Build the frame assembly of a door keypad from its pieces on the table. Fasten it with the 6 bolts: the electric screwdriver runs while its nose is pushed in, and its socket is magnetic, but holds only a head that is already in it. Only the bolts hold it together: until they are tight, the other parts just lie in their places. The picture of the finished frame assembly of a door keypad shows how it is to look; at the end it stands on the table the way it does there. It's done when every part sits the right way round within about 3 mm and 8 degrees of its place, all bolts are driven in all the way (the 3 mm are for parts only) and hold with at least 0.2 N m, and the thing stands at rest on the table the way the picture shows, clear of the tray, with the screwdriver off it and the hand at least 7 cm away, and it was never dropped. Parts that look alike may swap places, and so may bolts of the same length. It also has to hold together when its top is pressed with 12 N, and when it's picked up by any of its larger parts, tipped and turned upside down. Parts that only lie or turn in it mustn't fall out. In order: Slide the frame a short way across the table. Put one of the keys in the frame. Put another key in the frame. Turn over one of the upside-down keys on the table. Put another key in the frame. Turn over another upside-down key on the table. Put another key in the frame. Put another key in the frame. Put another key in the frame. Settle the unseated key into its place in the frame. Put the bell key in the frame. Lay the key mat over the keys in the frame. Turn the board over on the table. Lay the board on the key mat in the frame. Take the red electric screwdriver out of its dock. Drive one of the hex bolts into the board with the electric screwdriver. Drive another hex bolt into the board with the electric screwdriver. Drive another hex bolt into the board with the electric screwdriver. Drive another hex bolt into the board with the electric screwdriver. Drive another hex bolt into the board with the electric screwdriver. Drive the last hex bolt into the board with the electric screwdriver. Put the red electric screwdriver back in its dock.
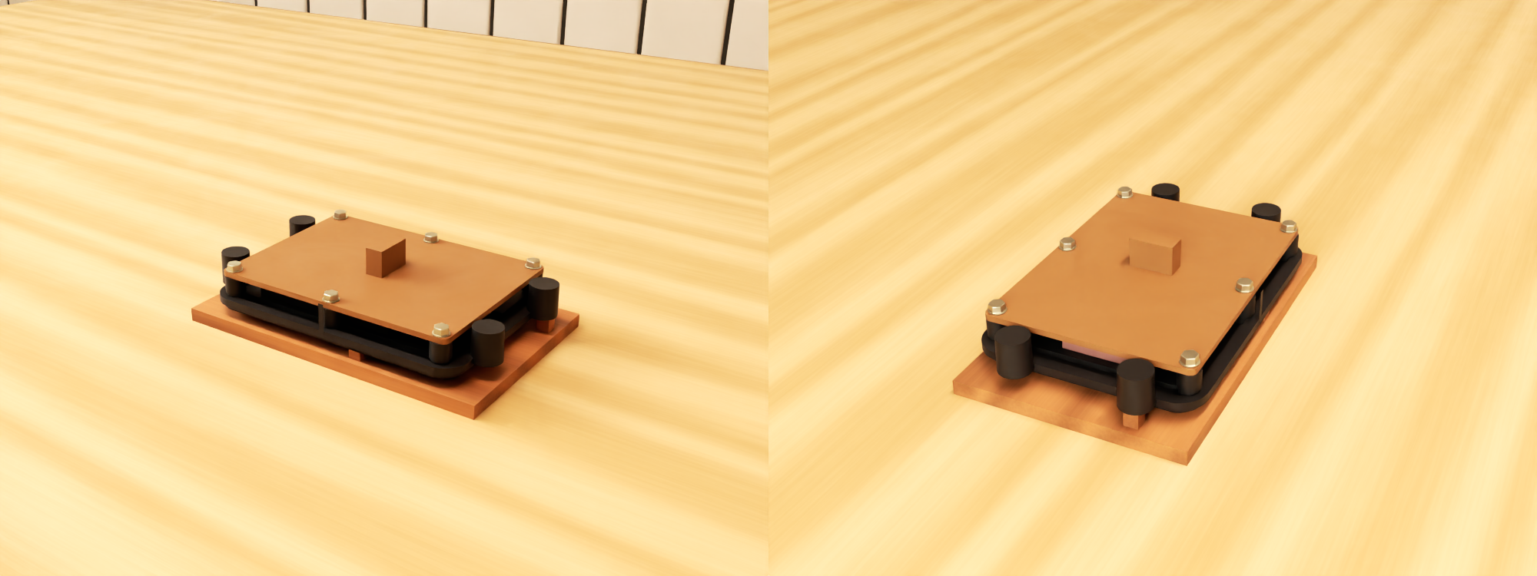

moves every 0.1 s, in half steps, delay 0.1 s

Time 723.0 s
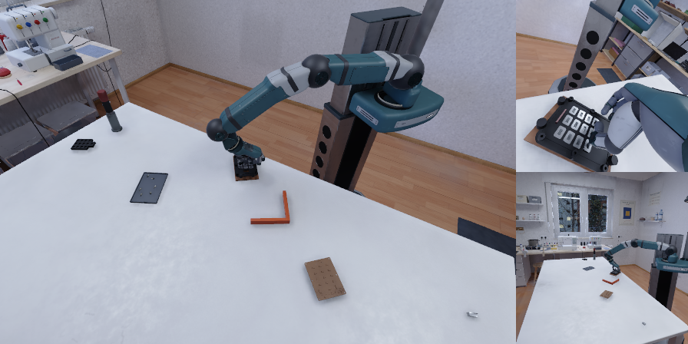C545 R499685447496598518600504501009t517529606i518564608m506543574e549592454

R493484503514528519500
R491484504513528518500
R491484504513528518500
R492484502511530519500
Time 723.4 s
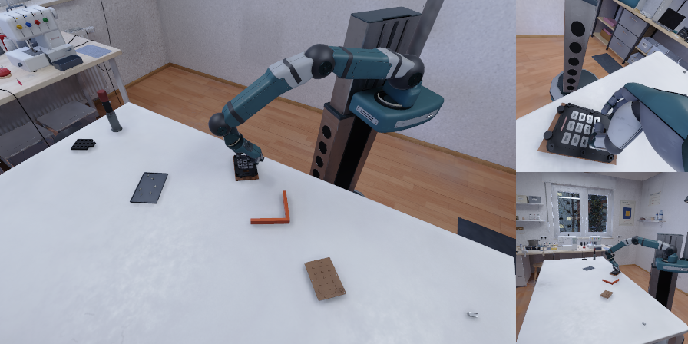C545 R497682447488595530597518481010t518529606i517565608m506543574e550585454

R493488503510530518500
R493490503510530518500
R492494505508530517500
R494498506508530517500
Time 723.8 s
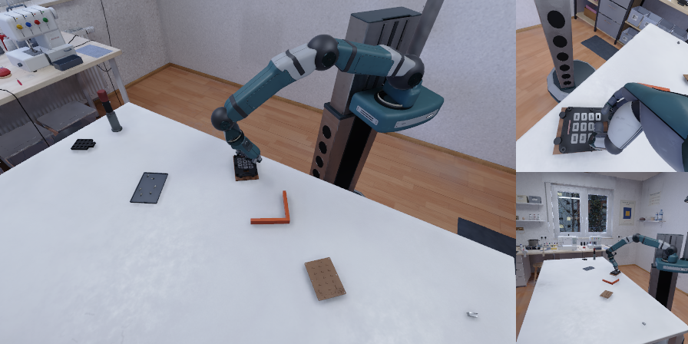C545 R495679448483590541586534462010t518529606i517565608m506543574e552578454

R492500505506532516500
R493500503506532516500
R493500503506532516500
R495498504505532515500
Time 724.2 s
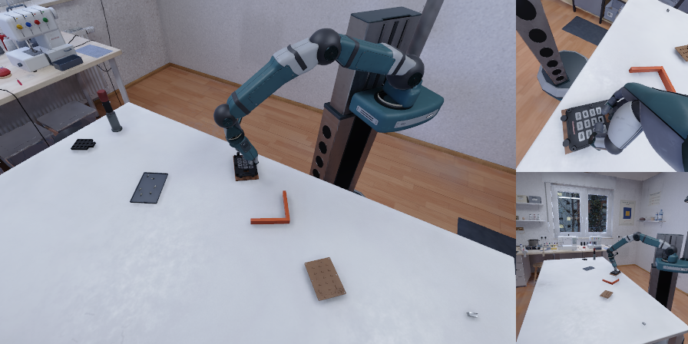C545 R494678449483585550570546446010t518529606i517565608m506543574e553575455

R492498505504532517500
R492500505504532517500
R493500503502532515500
R493500503502534515500
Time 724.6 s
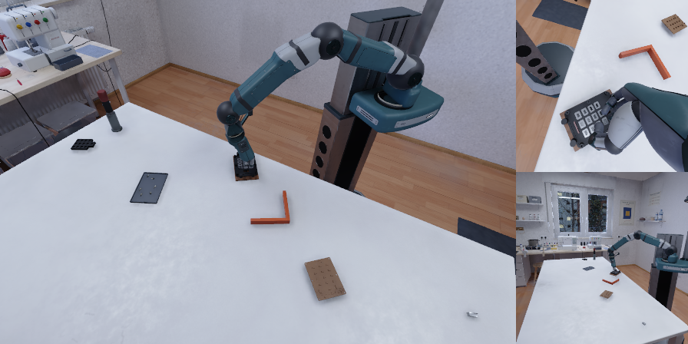C545 R492678450487581557549555432010t518529606i517565608m506543574e554571456

R493500503500534514500
R493500503500532514500
R493500503499532513500
R493498503499534513500
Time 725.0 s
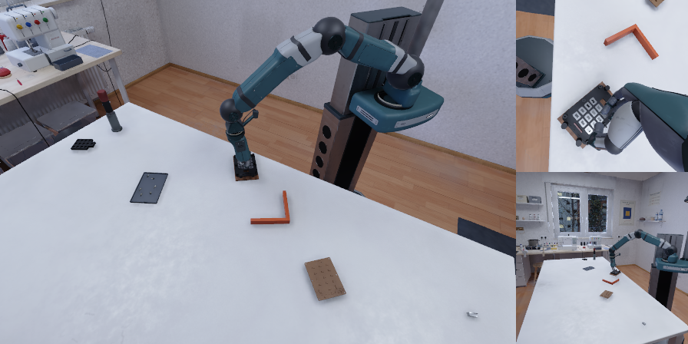C545 R491678451493580560524560423010t518529606i517565608m506543574e555568457

R495498504499534513500
R495498504496534514500
R496500502496534514500
R493500503496532514500
